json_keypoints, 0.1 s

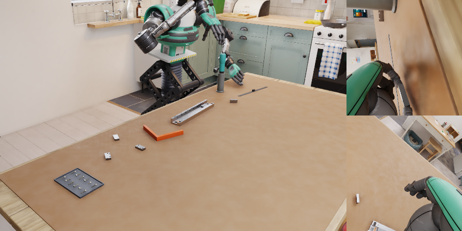R 446 -221 337, 0 0 -100, 100 0 0, 96, tips 15 -12 123, 21 106 124, 4 106 125, -13 107 122, -28 104 102. L 427 161 6, 64 36 -68, -49 87 0, 22, tips 17 -21 106, 17 -71 108, 6 -45 63, -10 -42 56, -22 -42 51. Base. Camera 1394 -1600 658, -60 69 -41, 75 66 1
{"right": {"points": [445.3, -220.5, 457.3, 387.7, -220.5, 337.1, 503.7, -220.9, 337.5], "thumb": [15.0, -11.9, 123.1], "index": [21.1, 105.6, 124.2], "middle": [4.0, 106.2, 125.3], "ring": [-12.5, 106.7, 121.6], "little": [-28.1, 104.3, 102.2]}, "left": {"points": [350.3, 117.8, 88.2, 416.8, 178.9, 6.3, 437.2, 142.6, 6.4], "thumb": [16.7, -21.5, 106.5], "index": [16.7, -71.2, 107.7], "middle": [6.3, -45.0, 62.6], "ring": [-9.7, -42.5, 56.0], "little": [-21.7, -41.7, 50.7]}, "base": [0.0, 0.0, 0.000]}

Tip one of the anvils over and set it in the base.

{"right": {"points": [445.3, -220.5, 457.3, 387.8, -220.5, 337.1, 503.8, -220.9, 337.5]}, "left": {"points": [350.5, 117.9, 85.8, 420.5, 172.5, 4.0, 433.7, 149.0, 4.1], "thumb": [17.1, -30.8, 104.2], "index": [17.8, -61.3, 104.2], "middle": [6.3, -44.7, 62.8], "ring": [-10.6, -42.1, 56.3], "little": [-21.0, -40.9, 51.4]}, "base": [-0.1, 0.2, 0.000]}
